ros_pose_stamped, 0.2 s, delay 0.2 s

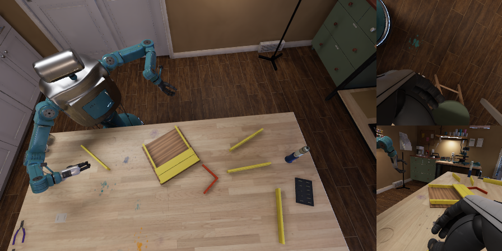R 440 -331 158, -34 49 -80, 72 68 11, 11, tips 16 38 121, 21 62 124, 4 66 124. L 512 417 140, 86 36 -36, 34 12 93, 44, tips 15 -17 125, 21 -76 125, 4 -76 126. Base. Camera 1145 -104 1157, -33 32 -89, 78 63 -6
right_pose: {position: {x: 0.4401, y: -0.3307, z: 0.1576}, orientation: {x: -0.360, y: -0.878, z: -0.173, w: 0.264}}
right_gripper: {position: 0.0108}
right_thumb: {thumb_x: 0.0160, thumb_y: 0.0383, thumb_z: 0.1212}
right_index: {index_x: 0.0211, index_y: 0.0620, index_z: 0.1237}
right_middle: {middle_x: 0.0041, middle_y: 0.0662, middle_z: 0.1241}
left_pose: {position: {x: 0.5119, y: 0.4169, z: 0.1403}, orientation: {x: 0.465, y: 0.681, z: 0.473, w: 0.311}}
left_gripper: {position: 0.0443}
left_thumb: {thumb_x: 0.0149, thumb_y: -0.0171, thumb_z: 0.1245}
left_index: {index_x: 0.0212, index_y: -0.0764, index_z: 0.1254}
left_middle: {middle_x: 0.0038, middle_y: -0.0765, middle_z: 0.1256}
base: {forward: 0.0000, left: 0.0000, turn_left: 0.000}

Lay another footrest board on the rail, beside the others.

right_pose: {position: {x: 0.4217, y: -0.3188, z: 0.1515}, orientation: {x: -0.258, y: -0.936, z: -0.139, w: 0.195}}
right_gripper: {position: 0.0278}
right_thumb: {thumb_x: 0.0151, thumb_y: 0.0256, thumb_z: 0.1248}
right_index: {index_x: 0.0211, index_y: 0.0686, index_z: 0.1258}
right_middle: {middle_x: 0.0042, middle_y: 0.0684, middle_z: 0.1258}
left_gripper: {position: 0.0445}
left_thumb: {thumb_x: 0.0150, thumb_y: -0.0166, thumb_z: 0.1245}
left_index: {index_x: 0.0212, index_y: -0.0765, index_z: 0.1254}
left_middle: {middle_x: 0.0037, middle_y: -0.0765, middle_z: 0.1255}
base: {forward: 0.0000, left: 0.0001, turn_left: 0.000}
